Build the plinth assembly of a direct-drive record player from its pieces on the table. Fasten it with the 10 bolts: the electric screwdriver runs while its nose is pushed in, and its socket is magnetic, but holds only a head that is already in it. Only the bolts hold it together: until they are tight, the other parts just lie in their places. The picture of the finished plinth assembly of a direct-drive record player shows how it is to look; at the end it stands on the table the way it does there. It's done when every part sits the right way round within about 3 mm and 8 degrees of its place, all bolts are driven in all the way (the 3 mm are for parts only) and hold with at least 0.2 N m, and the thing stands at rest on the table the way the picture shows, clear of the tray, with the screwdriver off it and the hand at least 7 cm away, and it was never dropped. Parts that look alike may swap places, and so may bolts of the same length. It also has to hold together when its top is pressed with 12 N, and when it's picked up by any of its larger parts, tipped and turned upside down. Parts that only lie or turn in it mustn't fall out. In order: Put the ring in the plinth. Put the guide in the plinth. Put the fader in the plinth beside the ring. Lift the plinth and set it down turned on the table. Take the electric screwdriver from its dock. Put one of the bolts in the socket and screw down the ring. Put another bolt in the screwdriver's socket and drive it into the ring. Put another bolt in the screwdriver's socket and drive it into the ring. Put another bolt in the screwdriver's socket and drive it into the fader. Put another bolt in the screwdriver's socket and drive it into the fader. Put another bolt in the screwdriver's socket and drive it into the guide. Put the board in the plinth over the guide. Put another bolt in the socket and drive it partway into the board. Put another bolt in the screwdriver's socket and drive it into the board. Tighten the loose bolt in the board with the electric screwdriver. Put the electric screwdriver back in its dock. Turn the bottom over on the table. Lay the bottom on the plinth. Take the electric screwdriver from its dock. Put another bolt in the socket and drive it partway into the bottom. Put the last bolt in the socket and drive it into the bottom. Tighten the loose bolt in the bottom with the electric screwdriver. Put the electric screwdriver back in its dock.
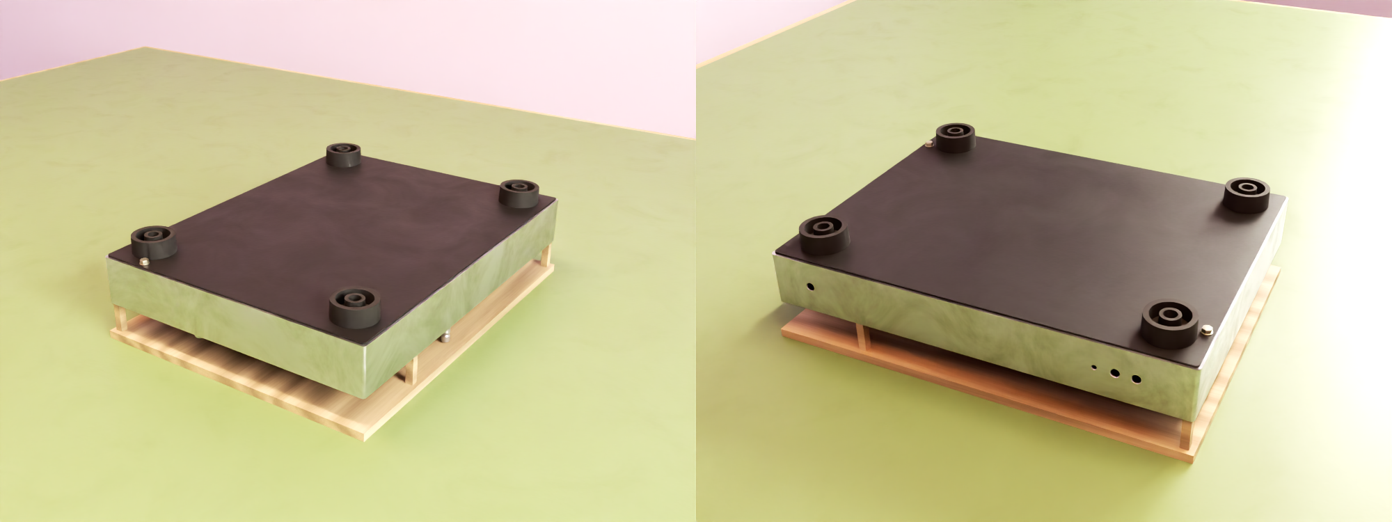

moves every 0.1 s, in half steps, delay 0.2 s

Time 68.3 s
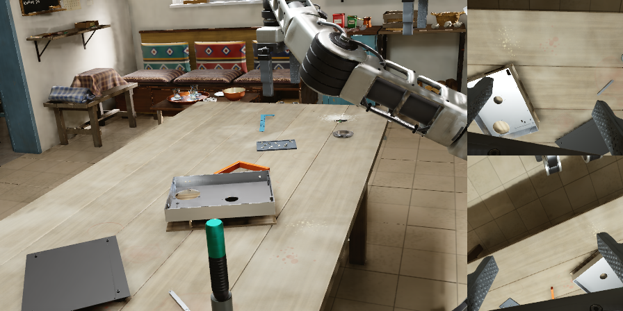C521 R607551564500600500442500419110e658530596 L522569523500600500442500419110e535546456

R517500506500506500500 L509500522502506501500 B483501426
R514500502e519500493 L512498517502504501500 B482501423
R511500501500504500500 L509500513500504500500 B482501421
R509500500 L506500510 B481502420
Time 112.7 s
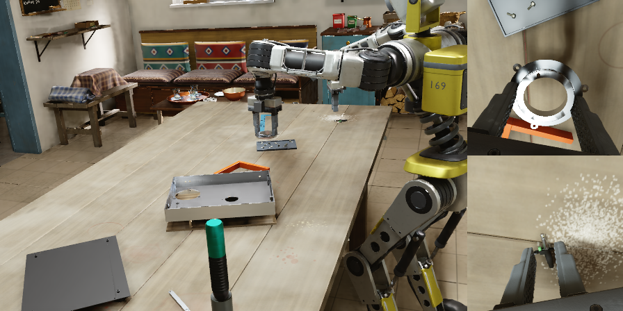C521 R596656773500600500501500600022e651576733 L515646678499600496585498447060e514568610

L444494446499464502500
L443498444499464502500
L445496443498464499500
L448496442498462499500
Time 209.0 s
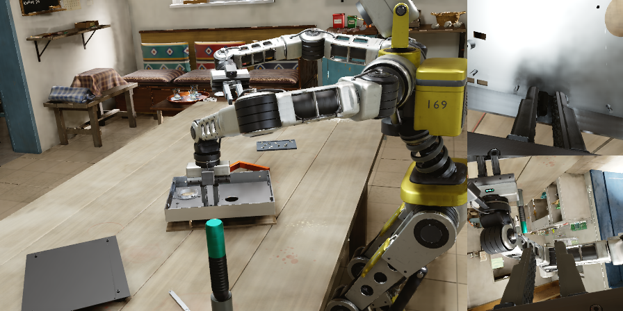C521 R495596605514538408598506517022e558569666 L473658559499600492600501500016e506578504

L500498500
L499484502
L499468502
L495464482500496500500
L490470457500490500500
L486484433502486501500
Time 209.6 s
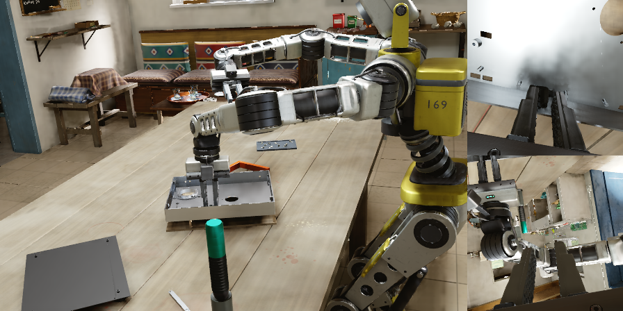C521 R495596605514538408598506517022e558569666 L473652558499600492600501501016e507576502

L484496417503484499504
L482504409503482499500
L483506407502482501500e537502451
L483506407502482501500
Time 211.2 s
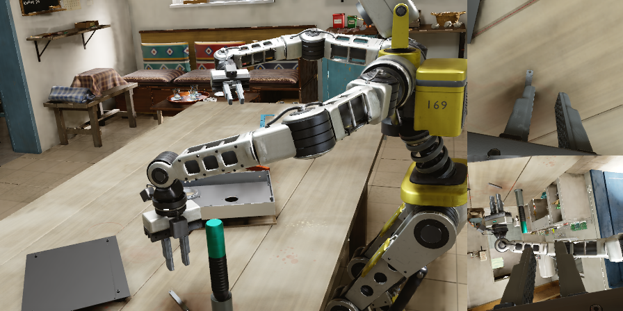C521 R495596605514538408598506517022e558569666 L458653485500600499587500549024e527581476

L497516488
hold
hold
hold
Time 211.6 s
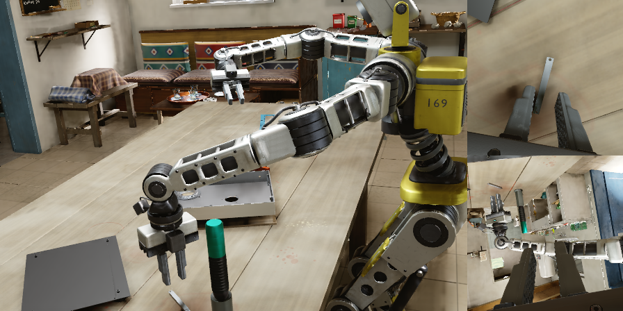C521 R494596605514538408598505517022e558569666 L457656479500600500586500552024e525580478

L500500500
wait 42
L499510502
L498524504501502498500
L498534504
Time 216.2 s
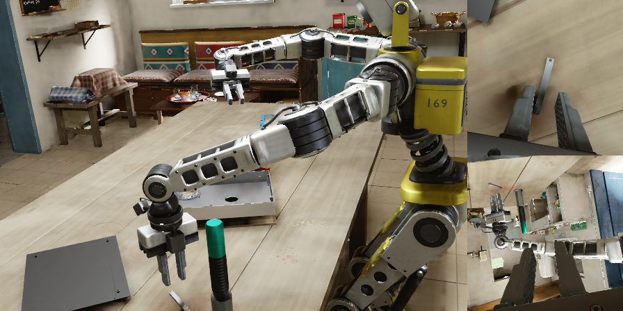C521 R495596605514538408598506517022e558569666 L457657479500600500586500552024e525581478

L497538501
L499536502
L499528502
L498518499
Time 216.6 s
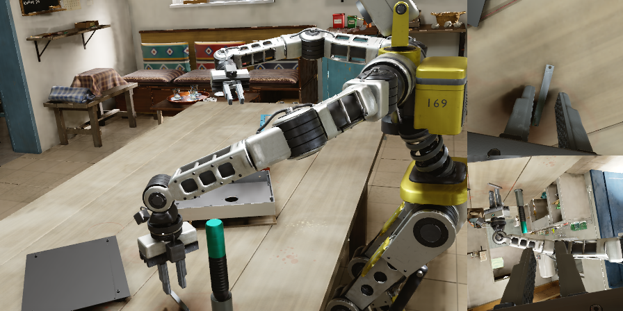C521 R495596605514538408598506517022e558569666 L456664480501600500586499551024e522583481

L500510500
L500506500
L502506501
L500504500
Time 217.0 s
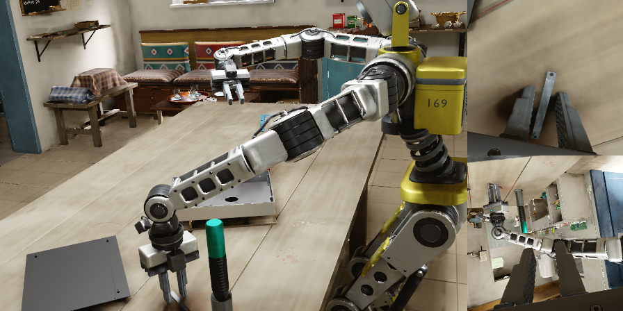C521 R495596605514538408598506517022e558569666 L456668480501600500586499551024e521583481

L500502500
hold
L500500500500500500476
L500500500
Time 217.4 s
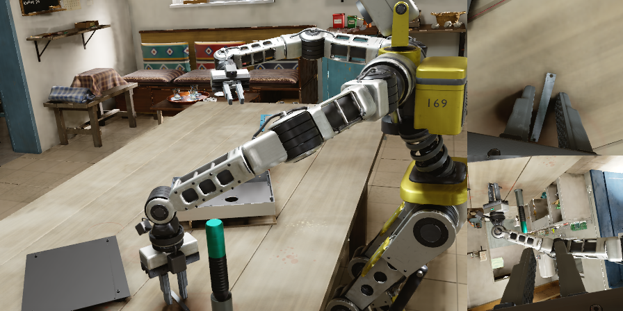C521 R495596605514538408598506517022e558569666 L456668480501600500586499551024e521584482

hold
hold
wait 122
L500496500
L500482500
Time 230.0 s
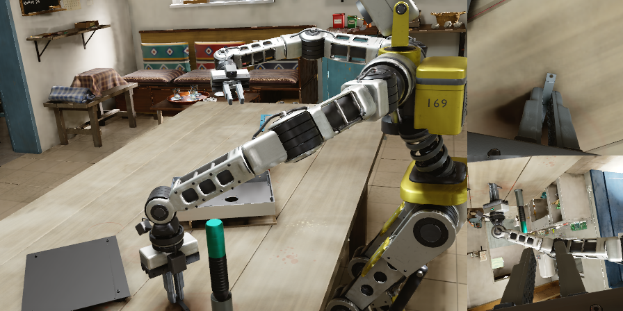C521 R495596605514538408598506517022e558569666 L456668480501600500586499551008e521584482

L501464503
L499450521502504501500
L496448545501508503500
L494456568501512503500
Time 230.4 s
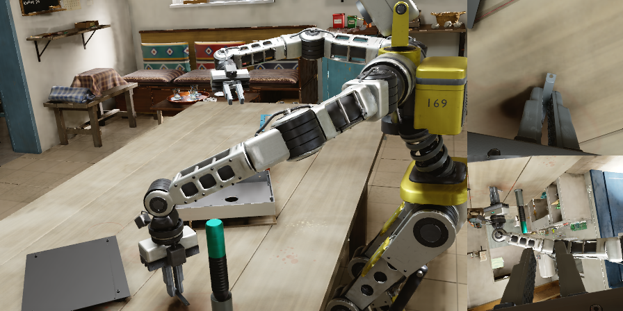C521 R495596605514538408598506517022e558569666 L456663480501600500586499551008e523582480

L495466584501514503500
L495472593502514505500
L494474595502514505500
L492476594502514505500e480486519
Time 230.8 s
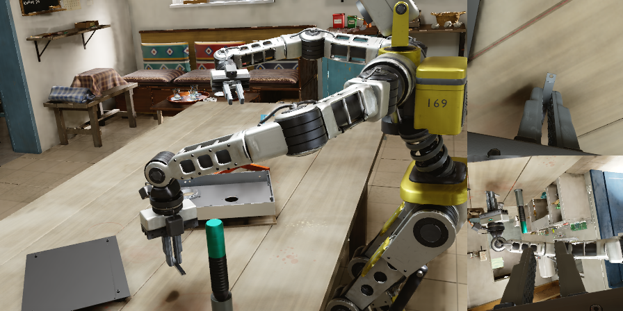C521 R494596605514538408598505517022e558569666 L455653499497600501591502541008e524580479

L492480596502516505500
L492484596502516505500
L492488594502516505500
L492488591502514505500e469488536
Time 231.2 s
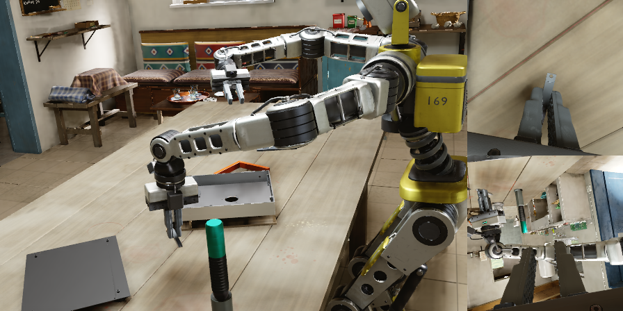C521 R495596605514538408598505517022e558568666 L454649519494600502595505531008e519578484

Re500506500 L493488592501514507500
L493490597499516506500e467488546
Re500506500 L493494597500516504500
L491496598502514505500e465488559
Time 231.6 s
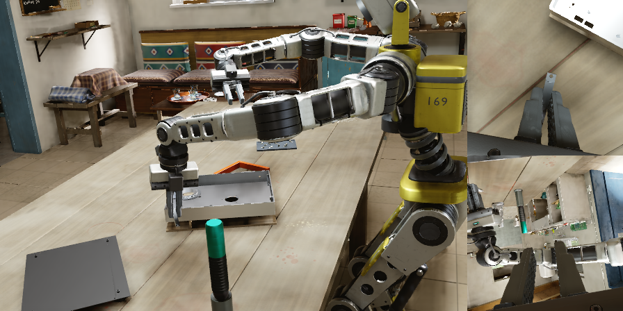C521 R495596605514538408598505517022e558569666 L452647540490599503598510520008e512576493

L492504596499514506500
L491500598500516509500
L494506595501516507500
L492514585500514504500
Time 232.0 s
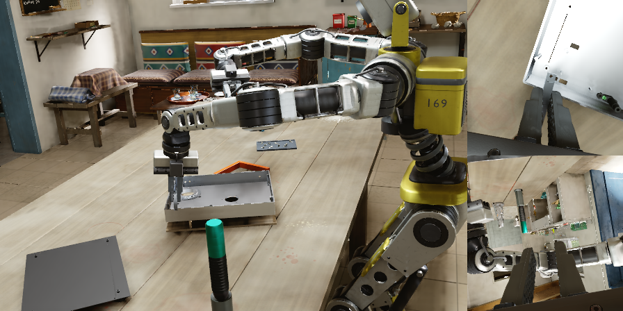C521 R495596605514538408598506517022e558569666 L450647561485599505599514508008e505575506

L491528573500512504500
L491540542
L491546514
L494538499
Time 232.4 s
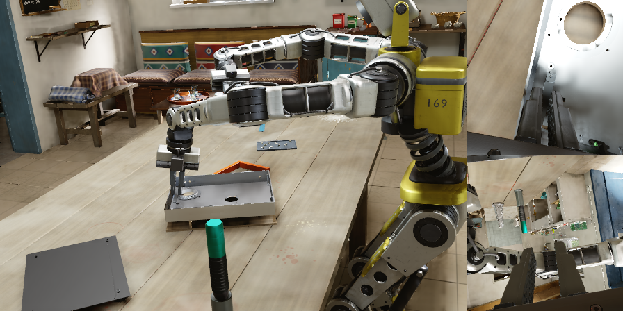C521 R495596605514538408598506517022e558569666 L449652576483598506599517500008e501578518

L498524499
L498510499
hold
hold
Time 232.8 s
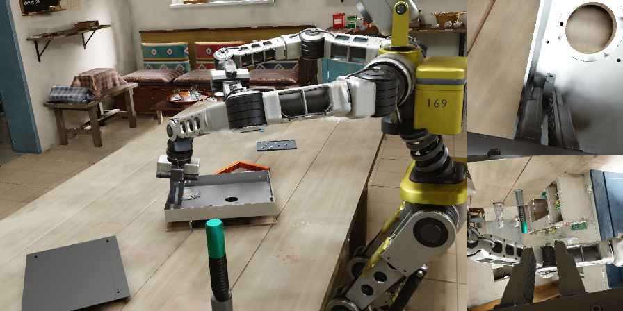C521 R495596605514538408598506517022e558569666 L448658576483598506598517500008e500581520

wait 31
L501500498
L502502496500502500500
L502502496
L502504496500502500500
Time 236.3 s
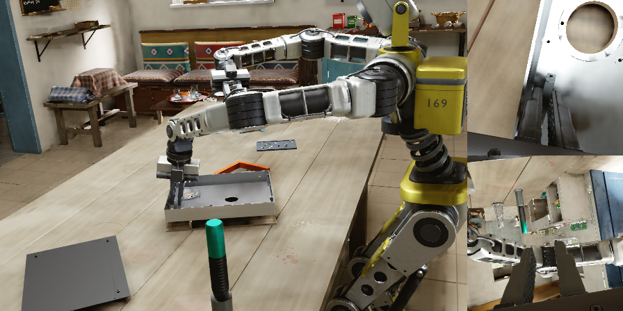C521 R495596605514538408598506517022e558569666 L448658576483598507598517500008e501581520

L501506498
L501506498
L501504498
L500502496500502500500
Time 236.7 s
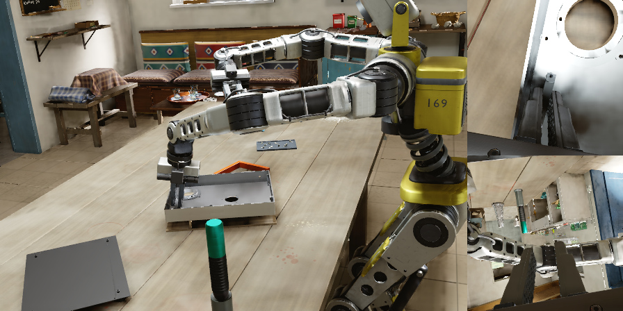C521 R494596605514538408598506517022e558569666 L448659575483598507598517499008e501581519

L501502494
L501502494
L501502494498500499500
L502504496496500500500
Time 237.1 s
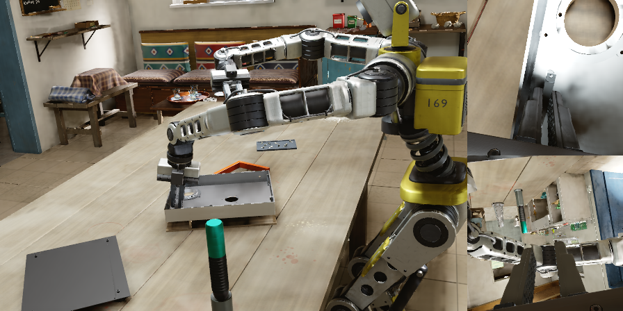C521 R495596605514538408598506517022e558569666 L448659574483598507598517498008e501581518

L499504497493500501500
L499504497494498499500
L496504498
L496502498498496499500
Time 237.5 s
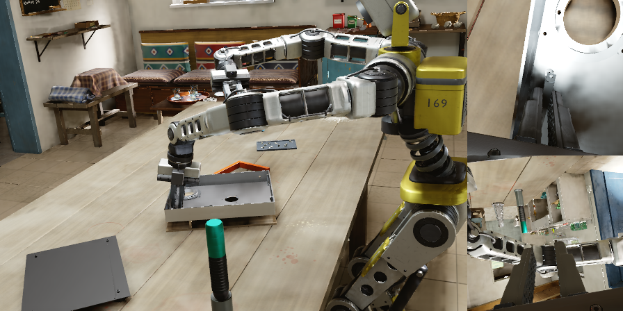C521 R495596605514538408598506517022e558569666 L448660574483598503598517498008e500581520

L496504498497496501500
L498506499
L500506500497500501500
hold
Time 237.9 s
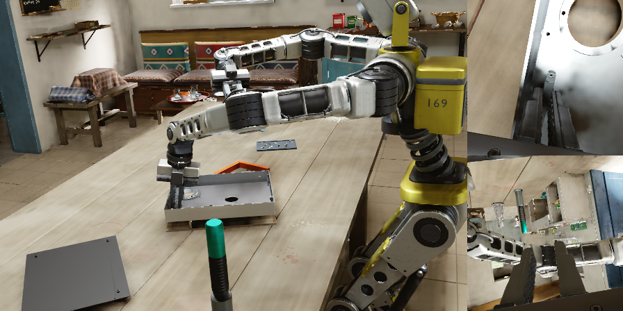C521 R495596605514538408598506517022e558569666 L448660574483598502599517500008e500581521

hold
hold
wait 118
L500504500500502500514
L500504500500502500505
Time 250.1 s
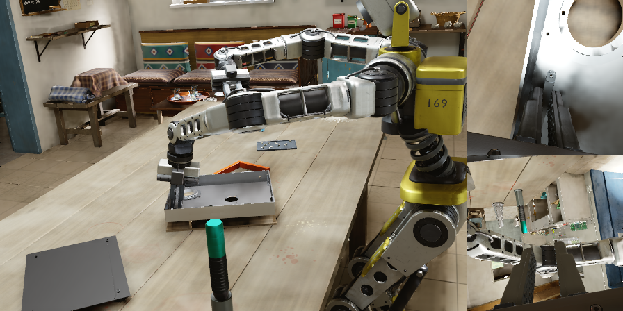C521 R495596605514538408598506517022e558569666 L448660574483598501598517499008e500581522

hold
hold
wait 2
L498506499499500502504
L498504499499500511500e500490496
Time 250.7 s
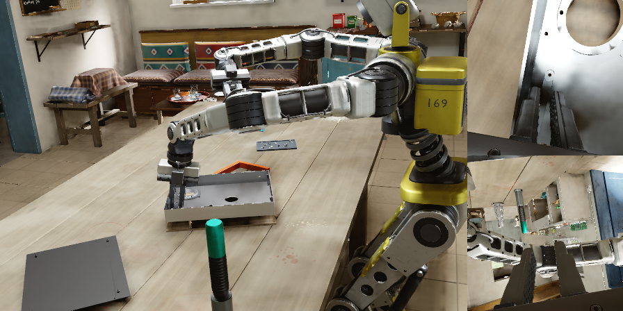C521 R495596605514538408598506517022e558569666 L448660574483599501599517499013e500581521

R500502500502500501500 L503500499500500513500
R502506501505496507500 L506484501500500509500
R504510502509492513500 L511466501501498503500
R506514501515490520500 L512446497502490501500
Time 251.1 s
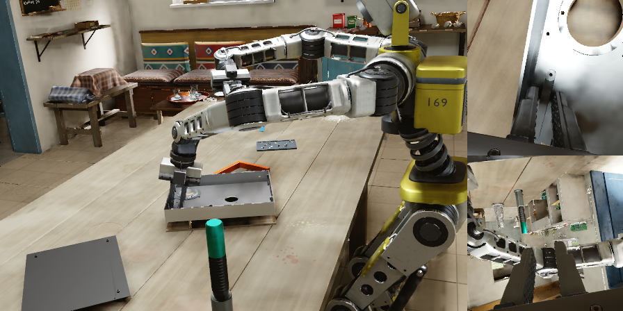C521 R495596605514539409598506518022e558569666 L448659574476597501597524499017e500579520

R508518502518488527500 L511440492501482498500
R507520503520486527500 L508450488503472495500
R505522503520484527500 L506466487505466494500
R506524501522482528500 L503476484504464495500
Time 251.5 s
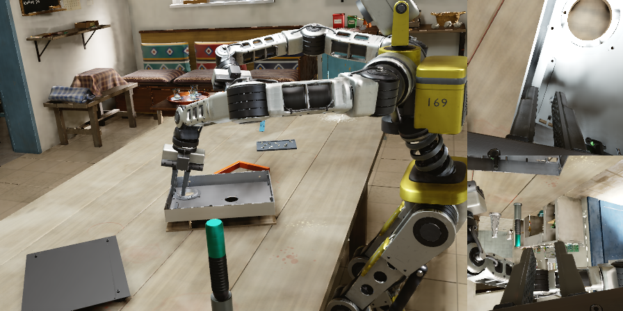C521 R496600606514553416593521529022e559565667 L451647573477597499597523512017e502574516

R508526502523482526500 L503480484504464495504
R507526503522482524500 L503482484504464495500
R506528505522480524500 L502486483504464495500
R506530505522478524500 L503490484504464495500
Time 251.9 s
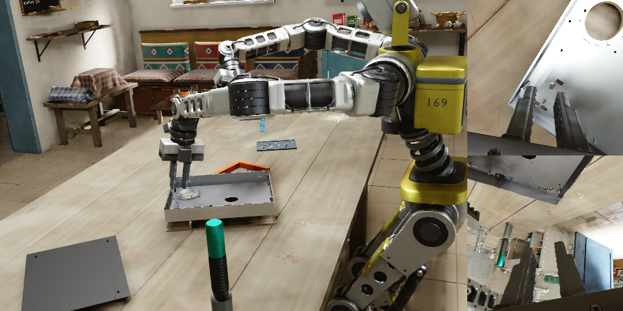C521 R498606606512569428583533545022e560561666 L452643569481598497590518538021e502572514

R506530505520478523500 L502490486504464495500
R507530503521478521500 L502490486503464495500e503490499
R507532503522478519500e502482486 L503492484503464495500
R507534503522476519500 L503492484504466495500
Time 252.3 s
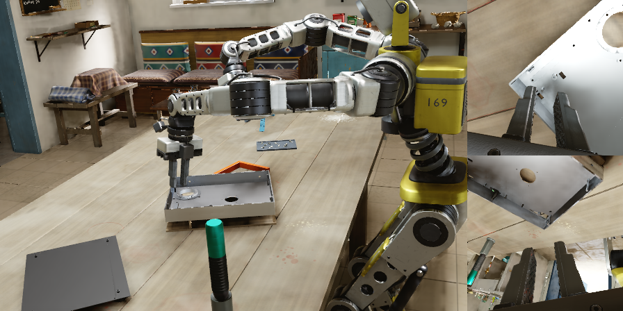C521 R499612607510581442567537564022e560558665 L452640566486599495577514562021e503571513

R507534503523476518500 L502494483504466495500
R507536503523474516500 L502496486504464495500
R506538505523474516500 L502498487504464495500
R505540504523474516500 L502498486504464495500
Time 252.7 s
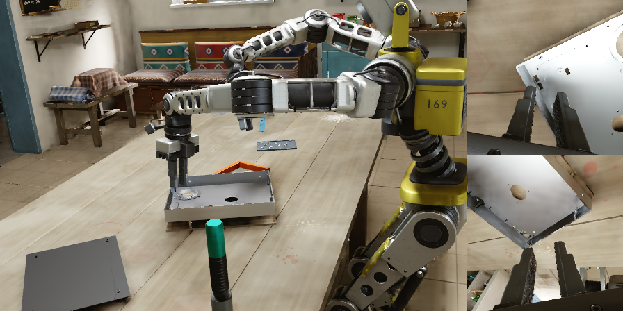C521 R501620608508591459549532581022e560555661 L453639563491599496558509581021e503570511

R505542503523474513504 L503500484504464495505
R505542503523472511500 L503504484504464495500
R506542505523472511500 L502506486504464495500
R505544507523472511500 L502506486504466495500
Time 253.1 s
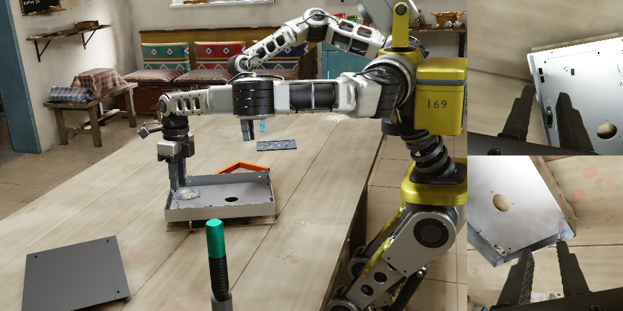C521 R502628608506596474531523592026e559554658 L453639560495600497537505593026e504571509

R505546507522472509500 L502508486503466495500
R506546505523474507500 L502512486502466496500
R505542507520478505500e490518484 L503514490504470497500
R503530504512486503500 L503516495e502500496
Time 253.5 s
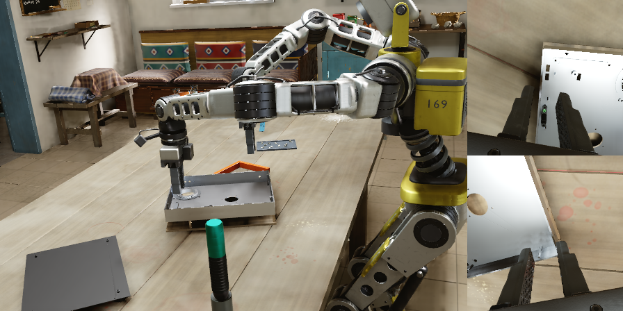C521 R504639610502600495507505600026e557554651 L454641556499600499508501600026e505572507

R502520501e495518506 L501516498501496498500
R500510500
L502504501500500500500
hold
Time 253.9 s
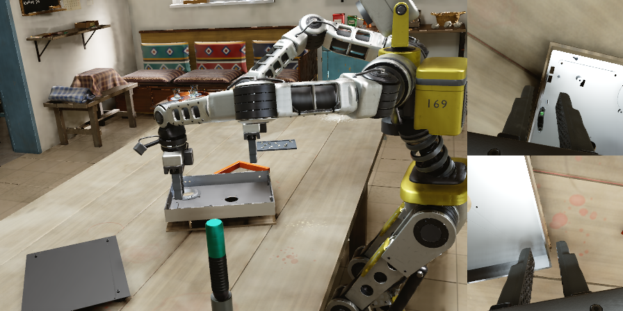C521 R504644610501600500500500600026e555557651 L454643555500600500501500600026e505572507

hold
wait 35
R500508500 L500508500
R500522500 L500522500
R500534500e494530508 L498534499
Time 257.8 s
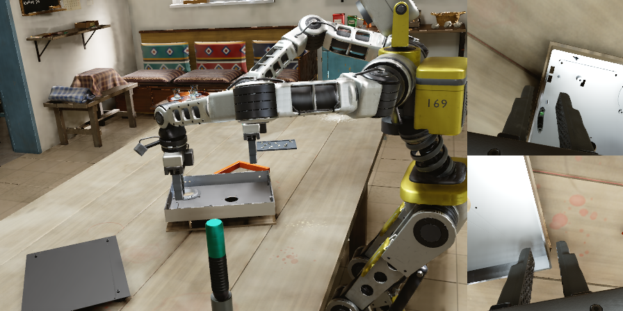C521 R504644611501600500501500600026e555558651 L454644556500600500501500600026e505573507

R501540498 L498542499
R503538499 L500540500
R501530498 L500532500
R500520500 L498520499
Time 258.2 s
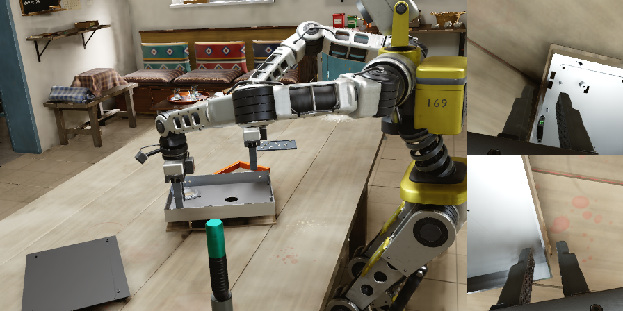C521 R504651610501600500501500600026e554564651 L454652556500600500501500600026e504576508

R500512500 L498512499
R500508500 L500506500
R498506499 L500504500
hold
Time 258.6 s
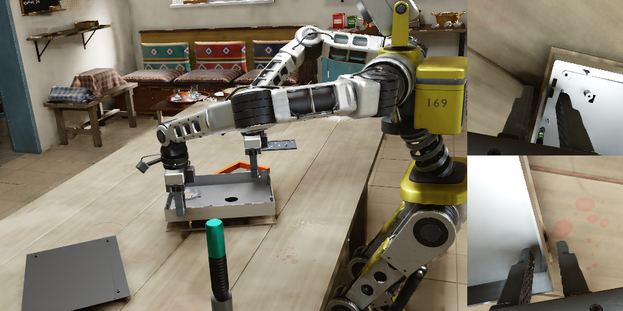C521 R504655610501600500501500600026e553566651 L454656556500600500501500600026e504577509

L500502500
R500500500499500502474 L500500500500500500474
L500500500
hold
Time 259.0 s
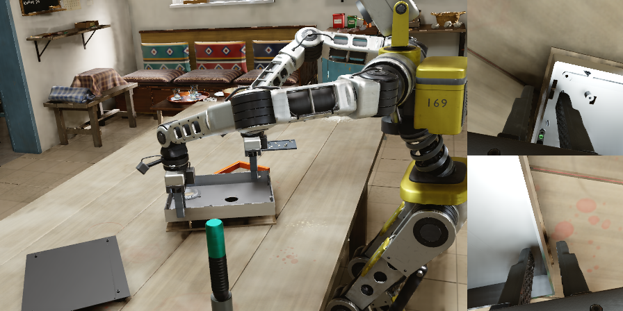C521 R504656610501600500501500600026e553567651 L454656556500600500501500600026e504577509

hold
hold
hold
hold
